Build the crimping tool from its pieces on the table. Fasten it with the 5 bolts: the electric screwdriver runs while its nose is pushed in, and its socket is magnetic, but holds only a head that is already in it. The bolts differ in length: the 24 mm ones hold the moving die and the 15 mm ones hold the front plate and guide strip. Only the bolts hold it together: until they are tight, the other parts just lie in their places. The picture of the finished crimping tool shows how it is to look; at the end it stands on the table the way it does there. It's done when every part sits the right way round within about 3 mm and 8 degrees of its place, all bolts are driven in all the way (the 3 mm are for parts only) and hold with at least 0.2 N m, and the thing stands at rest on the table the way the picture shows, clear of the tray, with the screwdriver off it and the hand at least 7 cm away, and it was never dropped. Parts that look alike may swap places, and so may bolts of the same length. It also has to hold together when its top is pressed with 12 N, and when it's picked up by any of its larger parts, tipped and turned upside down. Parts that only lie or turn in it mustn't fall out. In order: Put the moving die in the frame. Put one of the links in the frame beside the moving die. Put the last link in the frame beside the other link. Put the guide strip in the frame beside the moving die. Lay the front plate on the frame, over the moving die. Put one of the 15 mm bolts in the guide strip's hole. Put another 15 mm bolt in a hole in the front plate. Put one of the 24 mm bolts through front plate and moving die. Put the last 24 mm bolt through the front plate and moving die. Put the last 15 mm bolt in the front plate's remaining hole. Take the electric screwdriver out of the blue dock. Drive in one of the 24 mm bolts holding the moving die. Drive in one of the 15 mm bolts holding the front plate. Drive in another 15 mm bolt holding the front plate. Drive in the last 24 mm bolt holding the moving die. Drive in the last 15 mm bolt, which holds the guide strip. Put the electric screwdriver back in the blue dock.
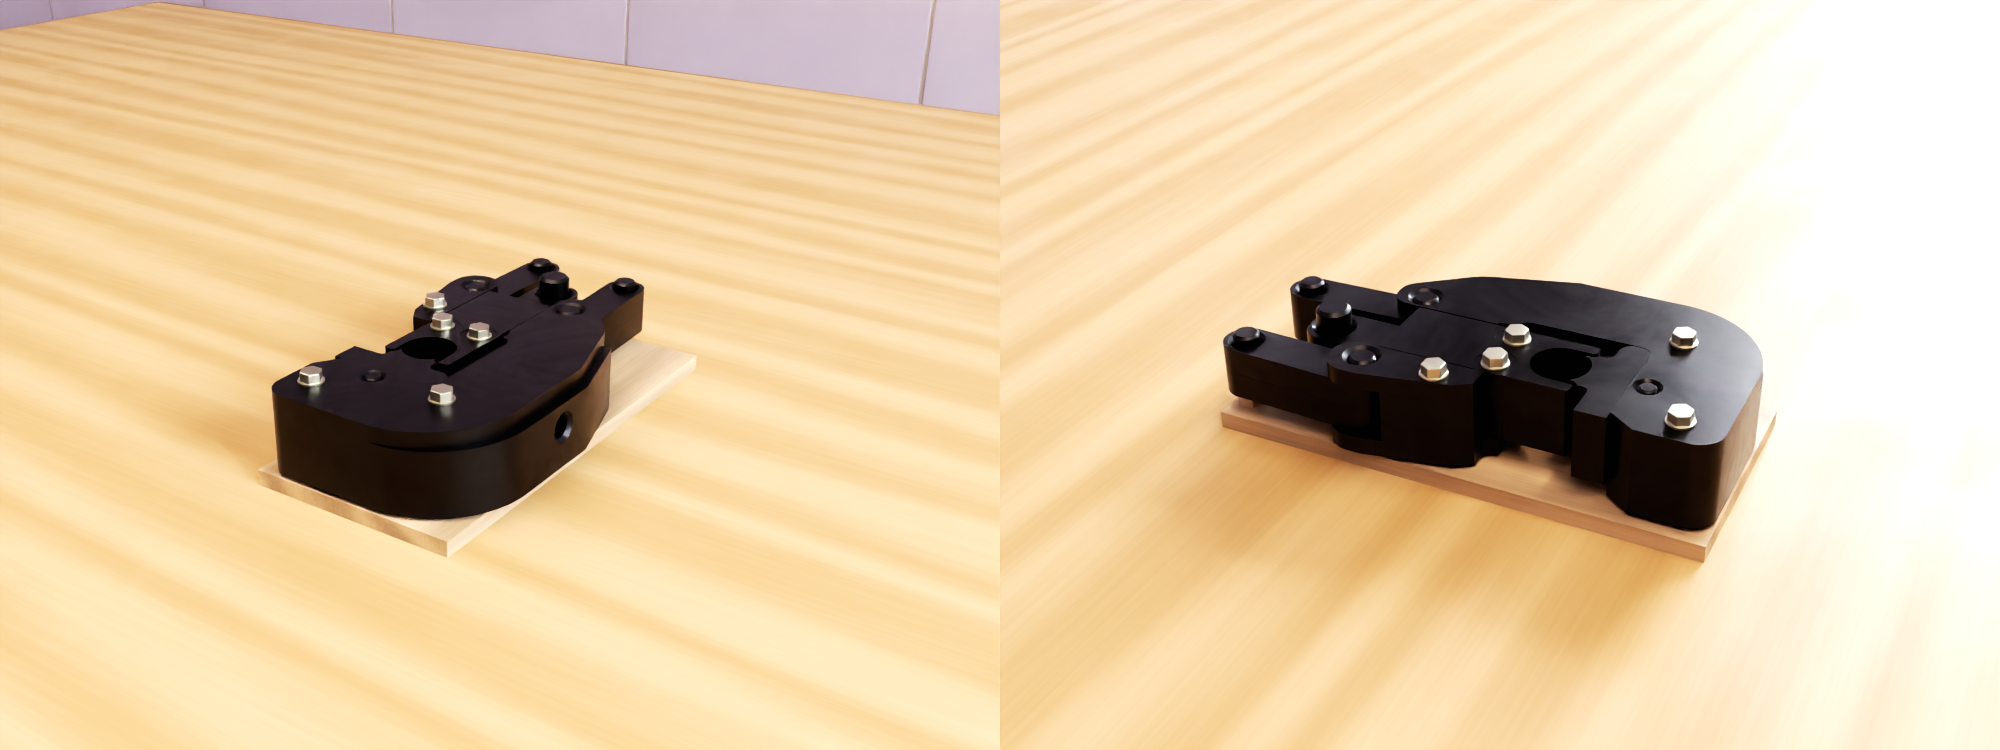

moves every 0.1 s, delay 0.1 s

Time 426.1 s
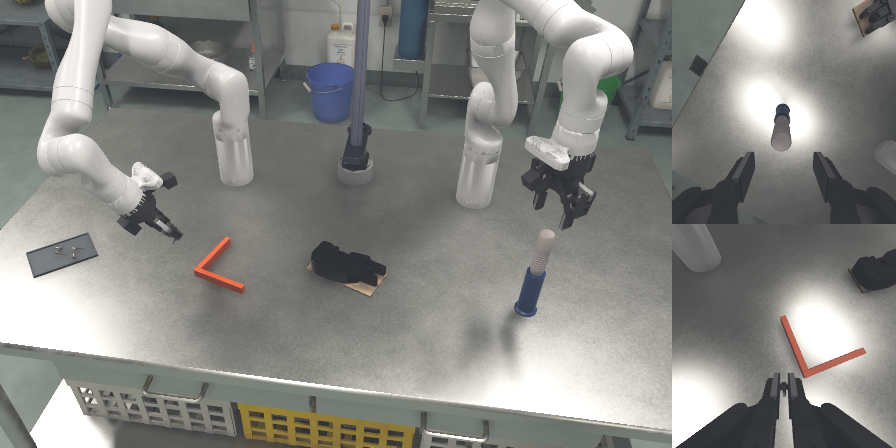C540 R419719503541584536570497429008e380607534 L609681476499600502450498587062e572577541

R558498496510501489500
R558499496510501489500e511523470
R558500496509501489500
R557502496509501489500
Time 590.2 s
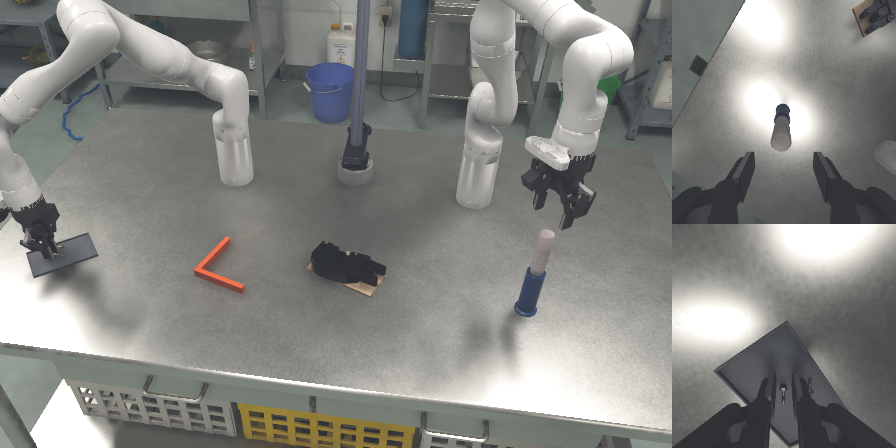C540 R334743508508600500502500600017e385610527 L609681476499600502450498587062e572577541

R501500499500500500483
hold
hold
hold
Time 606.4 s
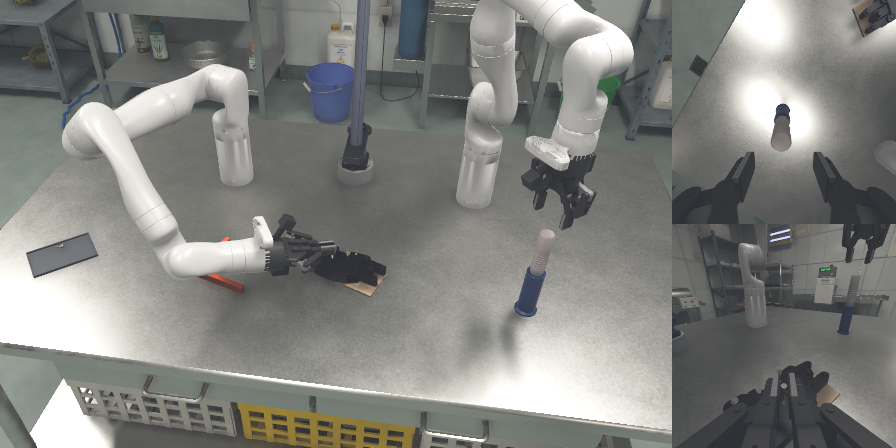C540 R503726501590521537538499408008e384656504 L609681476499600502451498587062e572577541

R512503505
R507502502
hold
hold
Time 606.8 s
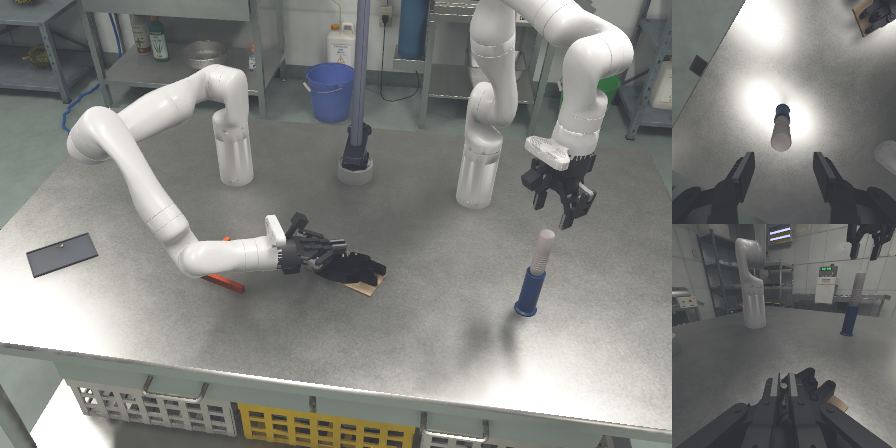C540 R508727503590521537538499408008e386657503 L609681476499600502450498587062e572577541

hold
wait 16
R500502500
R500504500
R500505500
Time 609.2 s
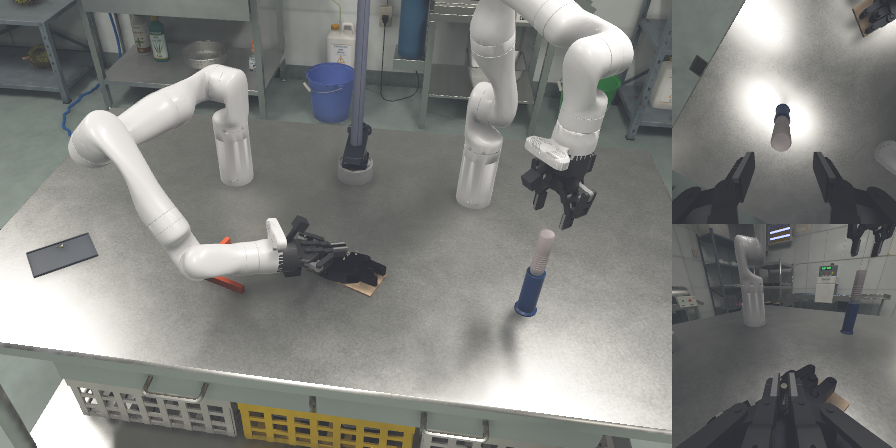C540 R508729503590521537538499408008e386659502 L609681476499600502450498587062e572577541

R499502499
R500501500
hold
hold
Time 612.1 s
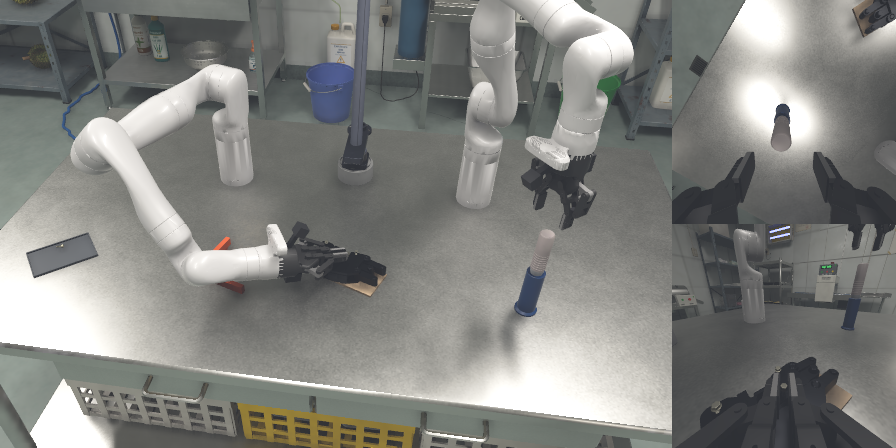C540 R508733503590521537538499408014e386663502 L609681476499600502451498587062e572577541

hold
hold
hold
R500499500
R499497500
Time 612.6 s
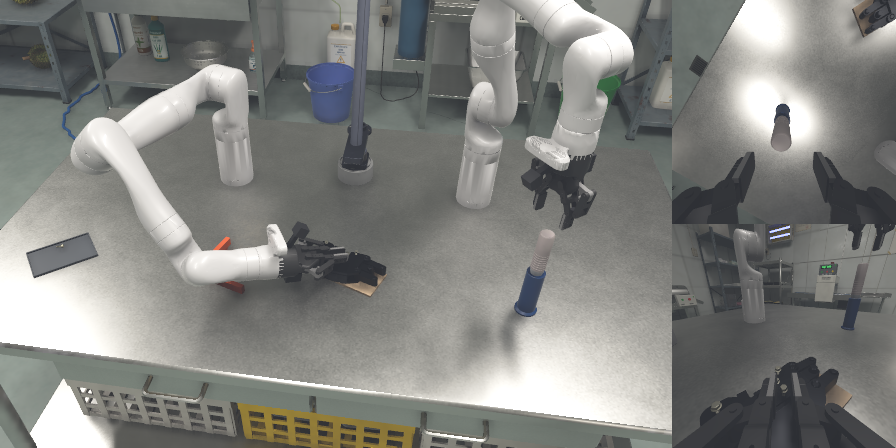C540 R508733503590521537538499408014e386663502 L609681476499600502450498587062e572577541

R498495500
R495490498
R491486497
R485482496499500501500e495478507
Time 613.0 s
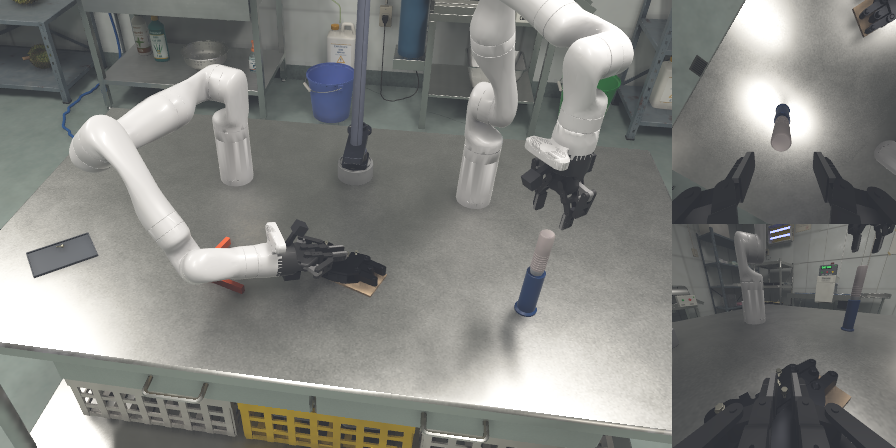C540 R506730503590521537538499408014e384659503 L609681476499600502451498587062e572577541

R478481497500500503500
R469481498501500506500
R460484500501501509500
R454486504501501511500
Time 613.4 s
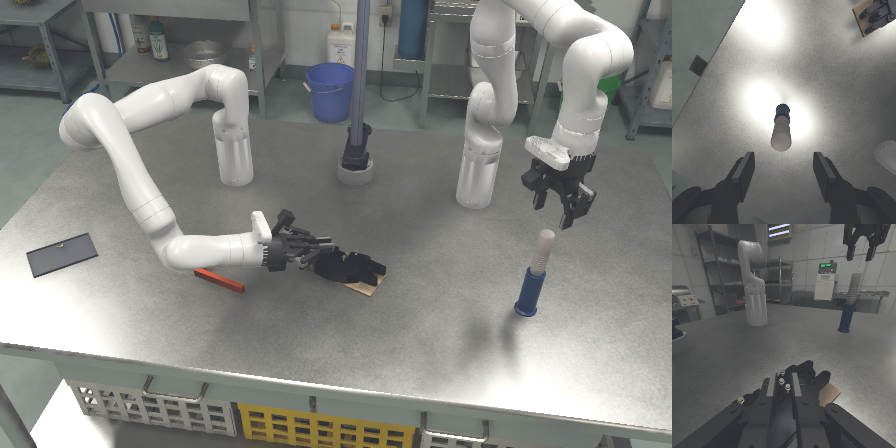C540 R496722501589526537538501407014e380645509 L609681476499600502451498587062e572577541

R449489505501501514518
R448490507501501515500
R447491507501502515500
R446494508501502516500
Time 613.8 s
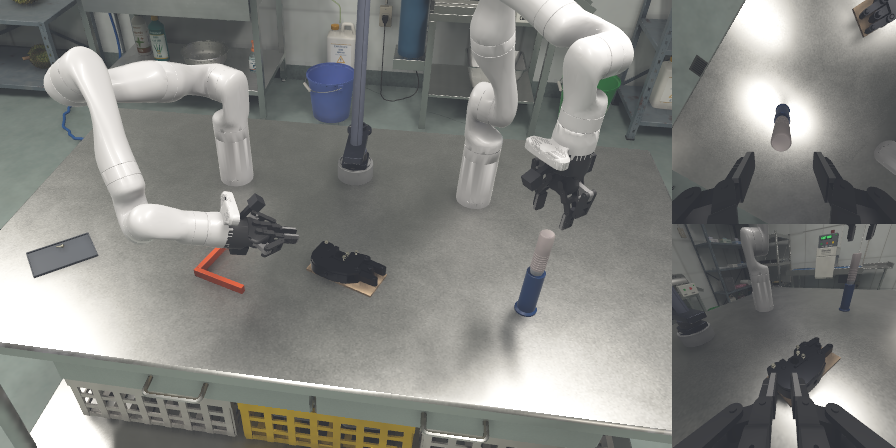C540 R474717503583543535534509406031e376625521 L609681476499600502450498587062e572577541

R446495507501502516500e505459528
R445496506501503515500
R445497506501503515500
R445498507500503516500
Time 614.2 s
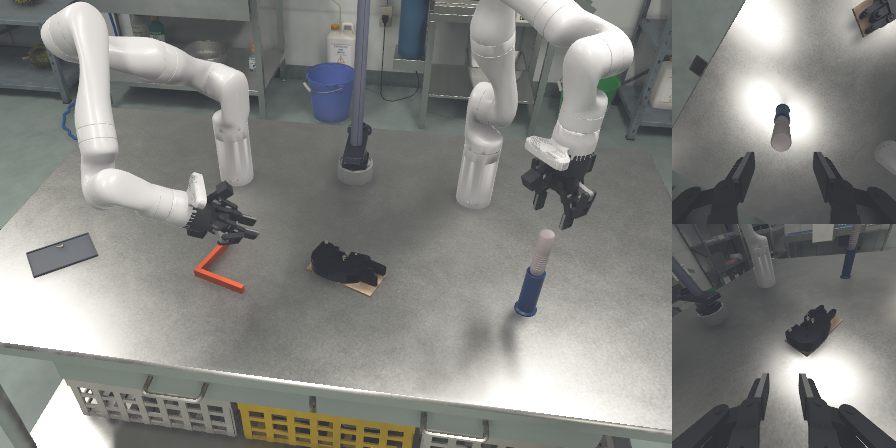C540 R451715506574560531526517405032e377610533 L609681476499600502451498587062e572577541

R446498507500503516500
R445499507500504516500
R445500506500504515500
R445501505499505515500
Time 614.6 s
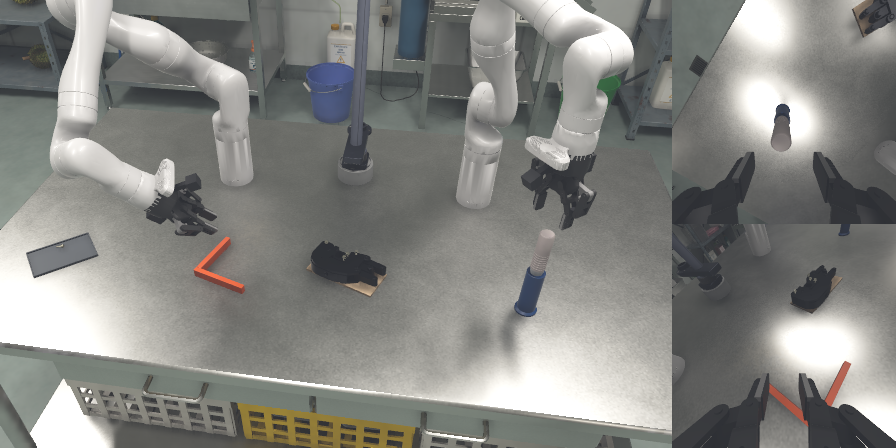C540 R429714508560575527517521404032e380600543 L609681476499600502451498587062e572577541

R444503505499505515500e510484515
R444504506499505516500
R444506506499505516500
R444506507499505515500
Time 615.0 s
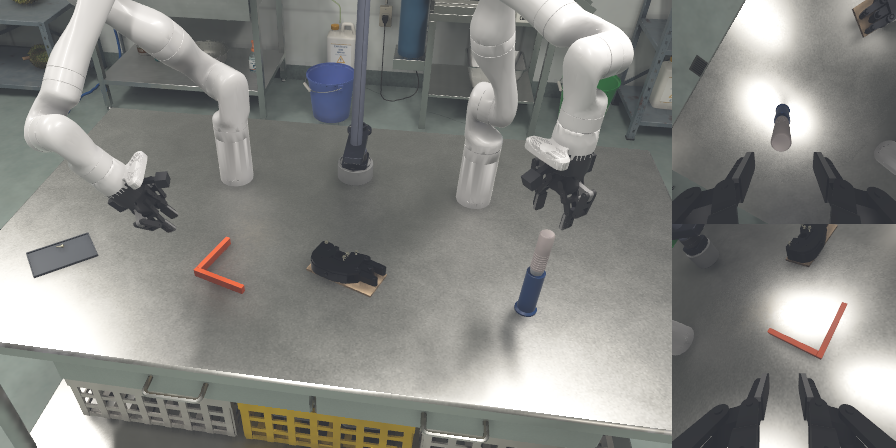C540 R405716510545587521505521402032e382594550 L609681476499600502450498587062e572577541

R445507506498505515500
R445508506497506515500
R445510506497506515500
R445511507497506515500
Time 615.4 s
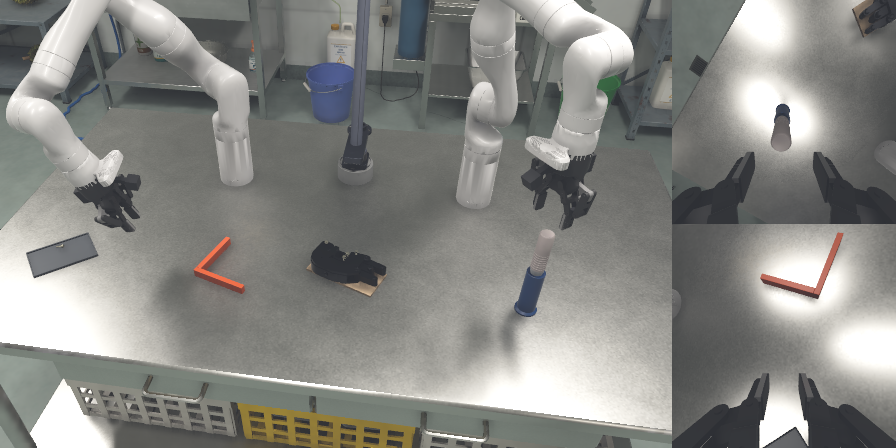C540 R382719513527595515492518402032e383591554 L609681476499600502450498587062e572577541

R446511506497506515500
R446511506496506514500
R447512506496506514500
R448514507496506514500
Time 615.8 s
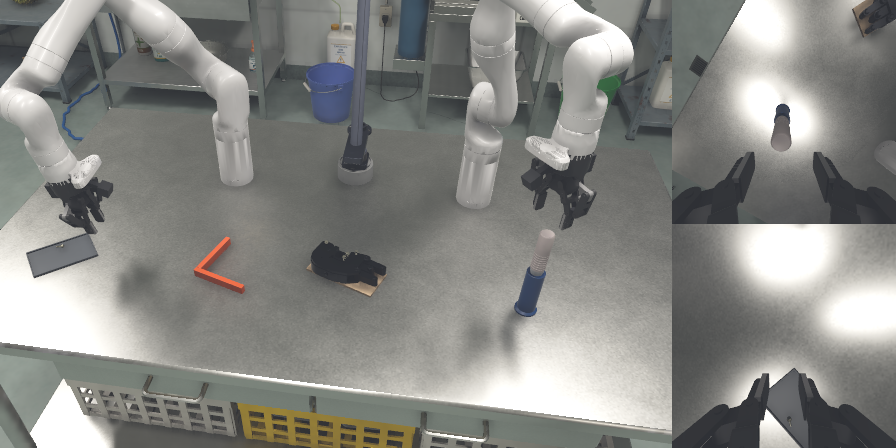C540 R359723515510599509481510402032e382591556 L609681476499600502451498587062e572577541

R454515506496505512500
R463515504496504510500
R473514502497503508500
R485513501498502505500
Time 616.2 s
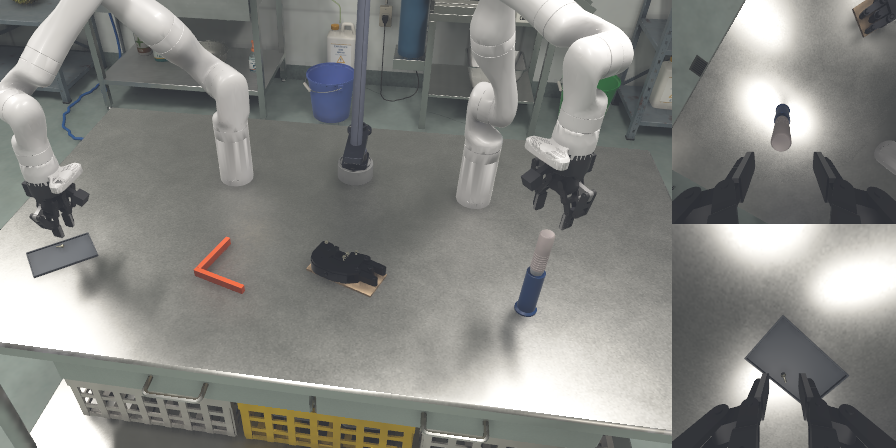C540 R341729517495600503473502404032e379593556 L609681476499600502450498587062e572577541

R493509501
R499504499
hold
hold
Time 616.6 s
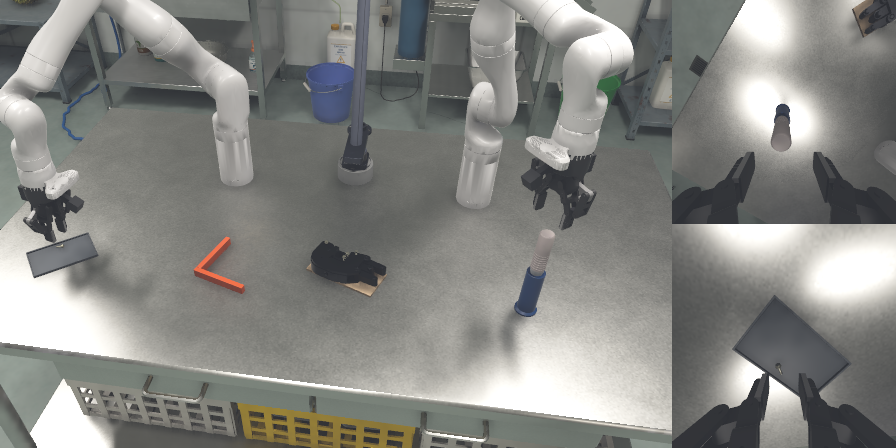C540 R338732517492600502472500404032e378594555 L609681476499600502451498587062e572577541

hold
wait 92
R500501500500500500485
R500502501500498500500
R500504502500496500500
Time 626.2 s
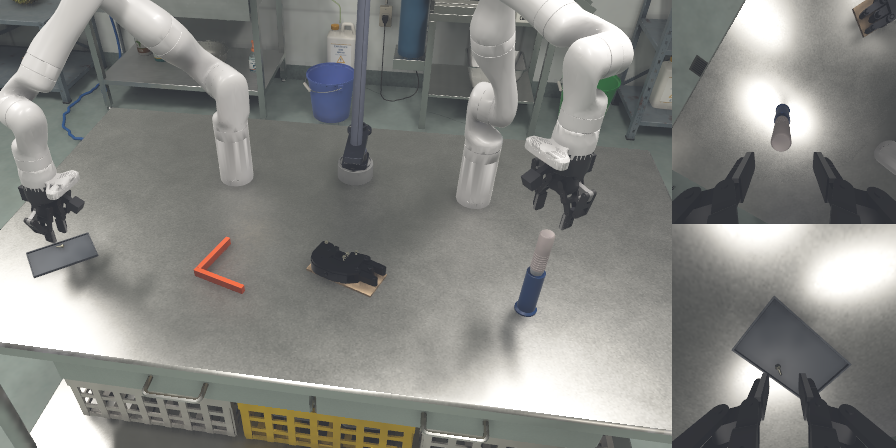C540 R338732517492600502472499404032e378594555 L609681476499600502451498587062e572577541

R501506503500493500500
R501509503500490500500
R501511504500487500500
R501512505500486500500
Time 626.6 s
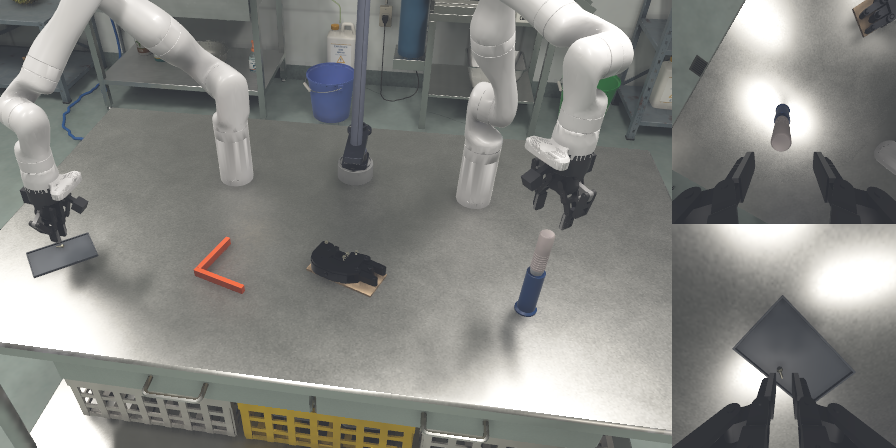C540 R338735518491600501484500401017e376595556 L609681476499600502451498587062e572577541

R501512504500489500500
R501512503500492500500
R500511501
R501510501500498500500
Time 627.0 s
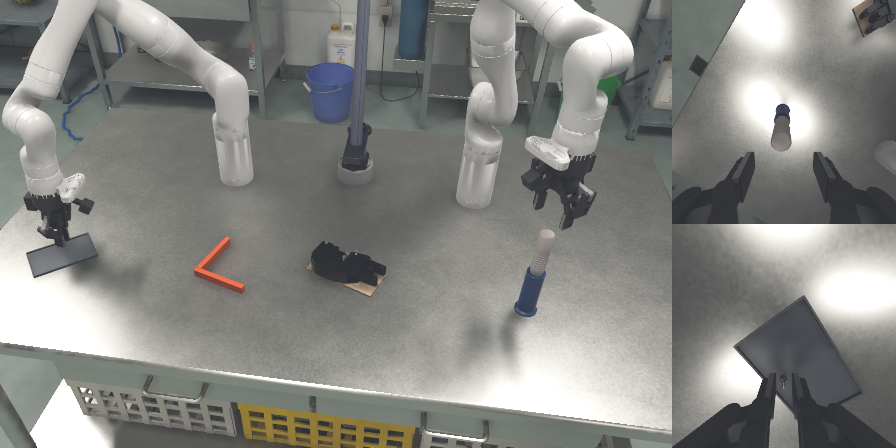C540 R338740520491600500498500400017e372597556 L609681476499600502450498587062e572577541

R500507500
R500504500
R500502500
hold
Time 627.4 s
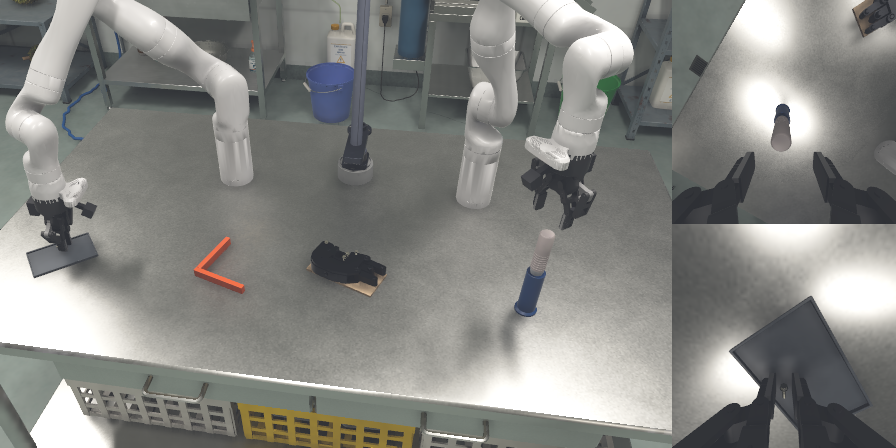C540 R338743520491600500499500400017e372598555 L609681476499600502450498587062e572577541

R500501500500500500483
hold
hold
hold
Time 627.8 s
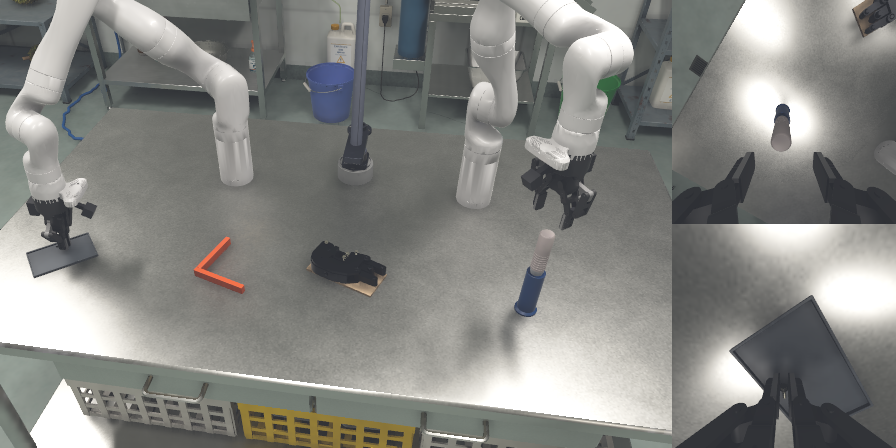C540 R338743520491600500499500400008e372598555 L609681476499600502451498587062e572577541

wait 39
R501499500
R501496500
R501491500
R501485500
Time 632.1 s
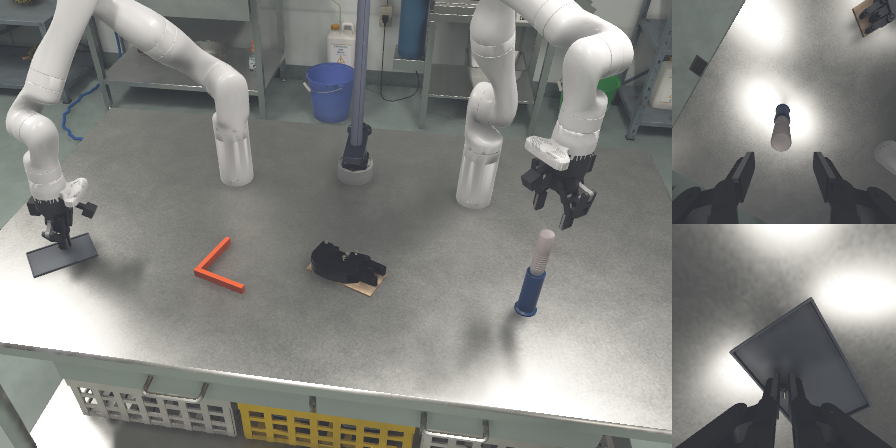C540 R338742520491600500499500400008e373597556 L609681476499600502451498587062e572577541

R506482498501499499500
R515480497503498496500
R527480495506496494500
R538481493507495492500
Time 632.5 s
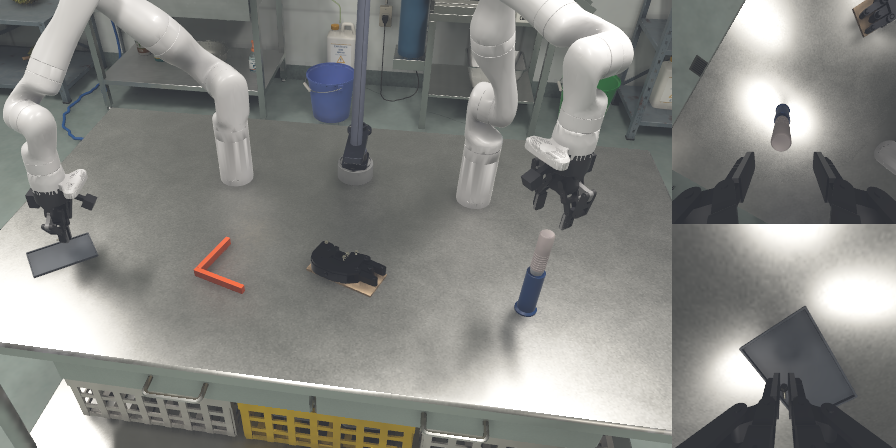C540 R343734519494600502501502400008e376593558 L609681476499600502450498587062e572577541

R548484491508493490500e512498487
R552485491509493488500
R555486489509492487500
R555488490509492486500
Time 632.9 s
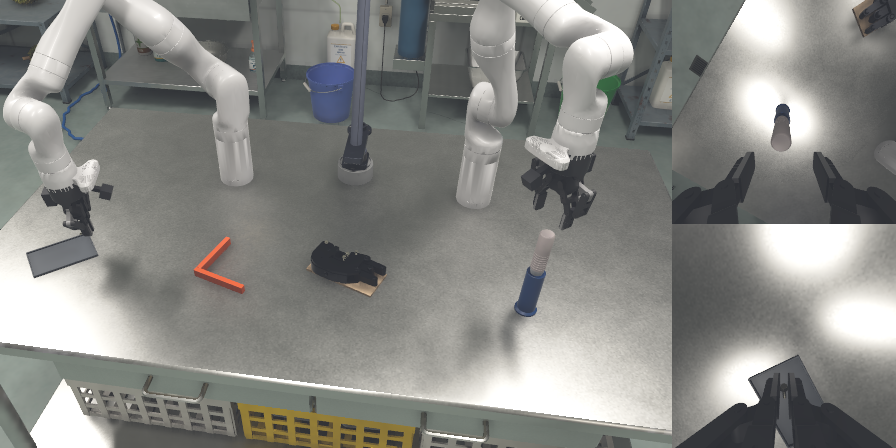C540 R362727516507599514512513402008e381593553 L609681476499600502451498587062e572577541

R555490490509492486500
R555490490508493486500
R557491490508493485500
R557492490508493485500
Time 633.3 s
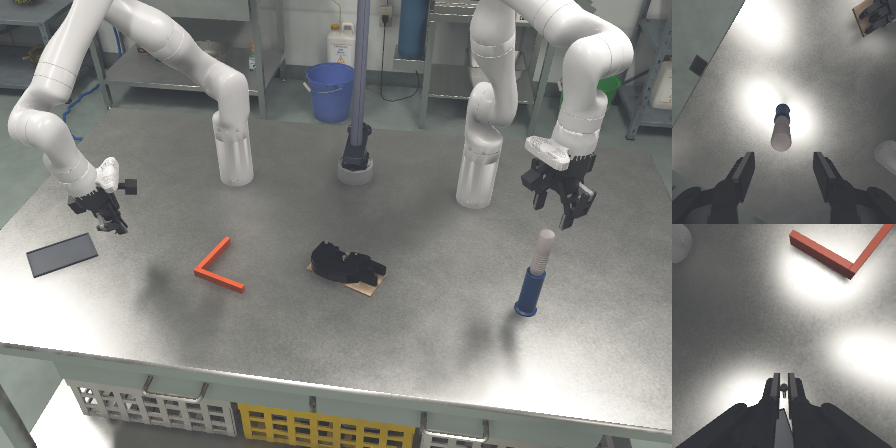C540 R385722512523594527526521406008e382597546 L609681476499600502450498587062e572577541

R557494491508493485500
R557494491507493485500
R557495491506493484500
R556496490506494484500
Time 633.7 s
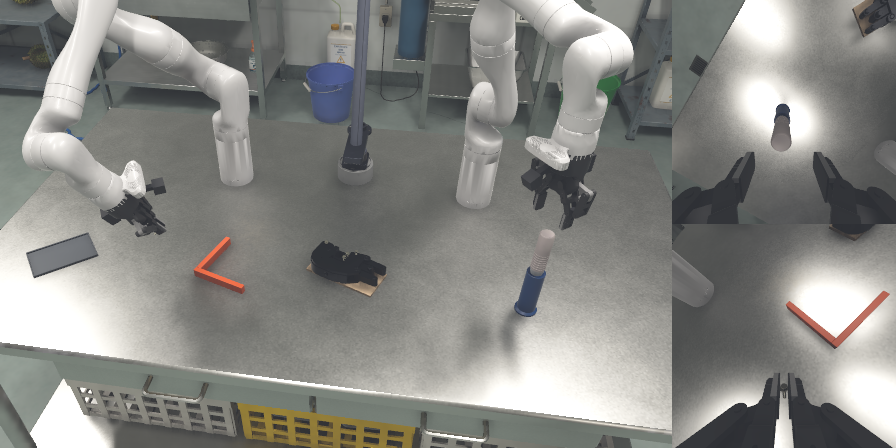C540 R409719509538584539540524411008e382604535 L609681476499600502451498587062e572577541

R556497490506494484500
R556498490506495484500e505529469
R556500490506495484500
R556501490505495484500
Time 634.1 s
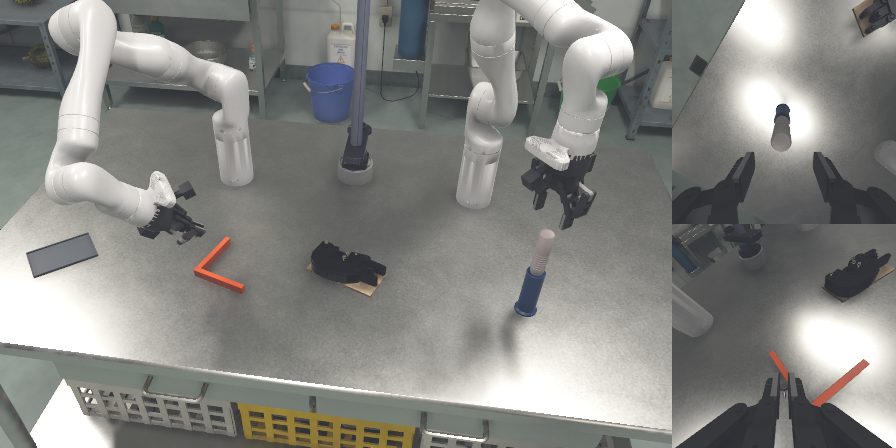C540 R432718505551570550552521417008e384616523 L609681476499600502450498587062e572577541

R556502490505495483500
R557503490505496483500
R556505490504497483500
R556505491504497483500
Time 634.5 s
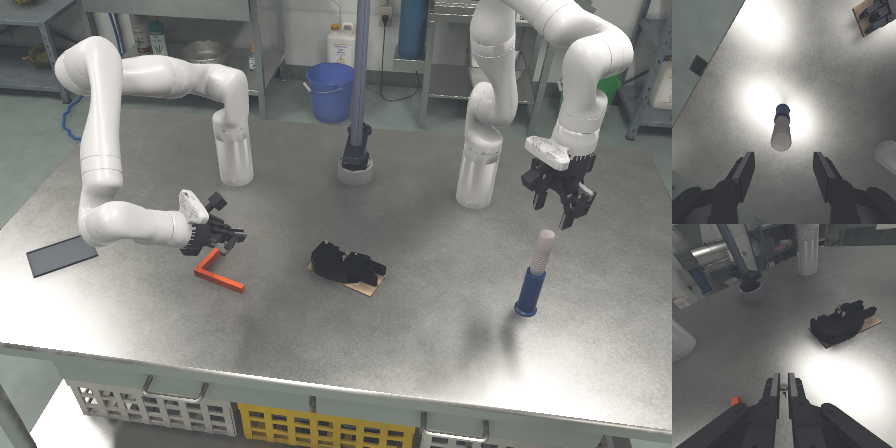C540 R456719501562552559562514423008e388632510 L609681476499600502451498587062e572577541

R553506490504498484500
R550509490504498485500
R542512492503499487500
R532513495502499489500
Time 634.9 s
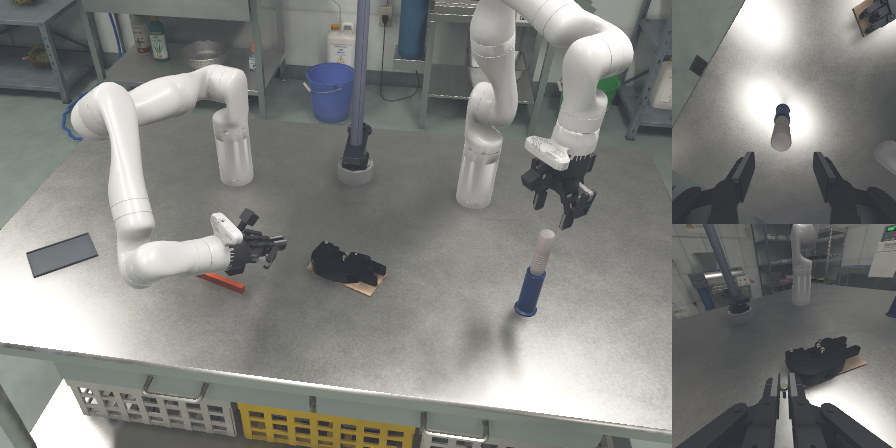C540 R477722498569534564567504426008e395651500 L609681476500600502451498587062e572577541

R520513496501500493500
R510511497
R504507499500501499500
R501503499
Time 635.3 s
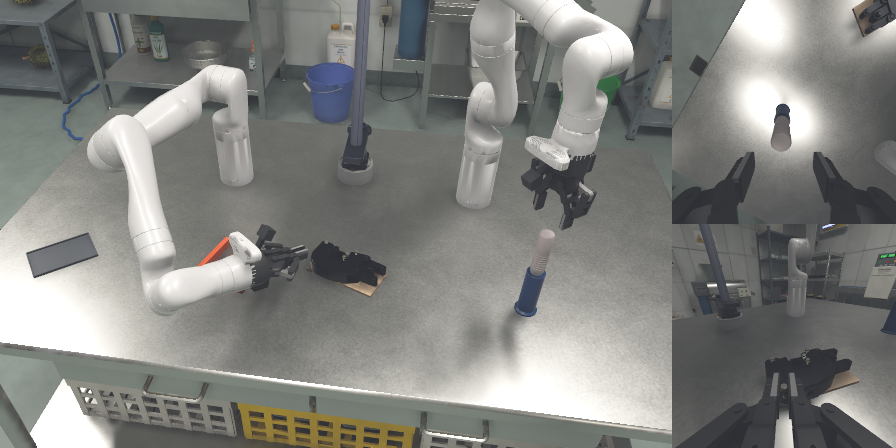C540 R485727497571527565568500427008e398659497 L609681476499600502451498587062e572577541

hold
hold
hold
hold
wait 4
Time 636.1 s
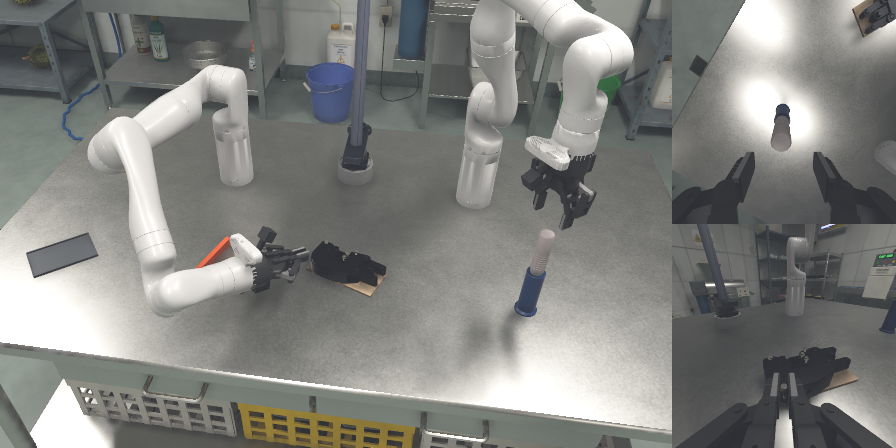C540 R485727497571527565567499426008e397659497 L609681476499600502450498587062e572577541

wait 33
R501500501
R503500502
R505500505
R509500508501500501500
R512501511
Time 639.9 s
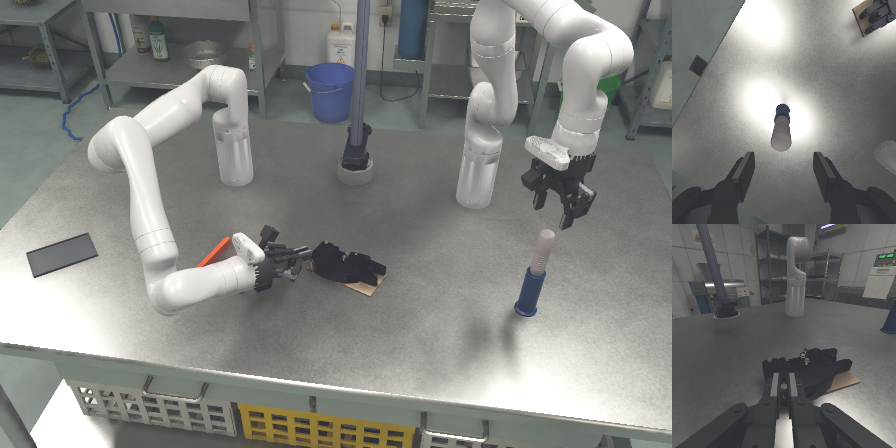C540 R487727499571527565567500426008e398659497 L609681476499600502450498587062e572577541

R514502512501500501500
R513503512501501501500
R511503509
R508503506e505497499
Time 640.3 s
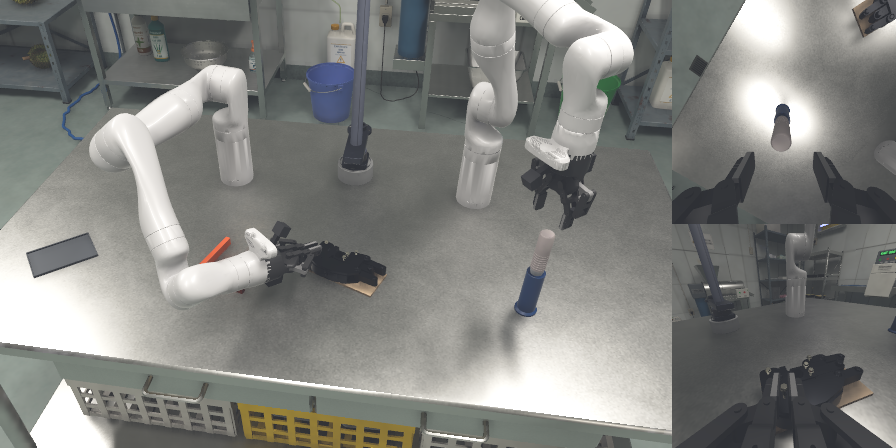C540 R493728503571527565567502426008e399657497 L609681476499600502451498587062e572577541

R505502504
R503501503
hold
hold
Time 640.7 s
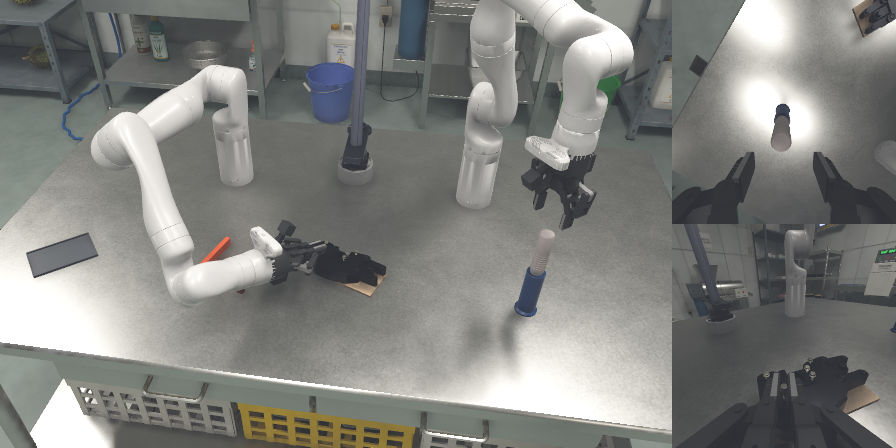C540 R494729505571527565567502426008e400657497 L609681476499600502451498587062e572577541

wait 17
R500502500
R500504500
R500505500
R500504500
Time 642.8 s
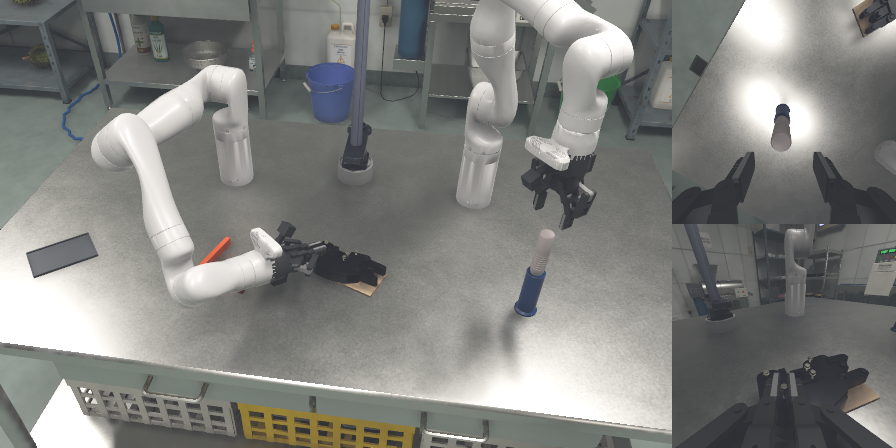C540 R494730504571527565567502426008e400658497 L609681476499600502450498587062e572577541

R500504500
R500504500
hold
R500501500
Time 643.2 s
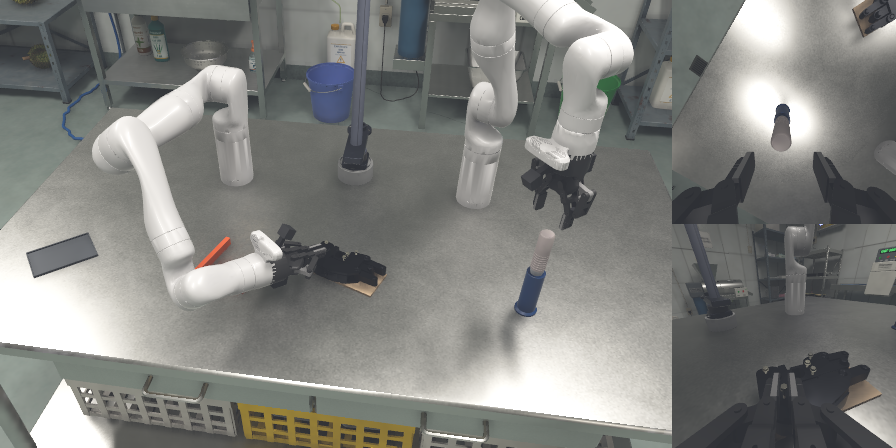C540 R494732504571527565567502426008e400659497 L609681476499600502450498587062e572577541

hold
hold
R500501501
R500501500
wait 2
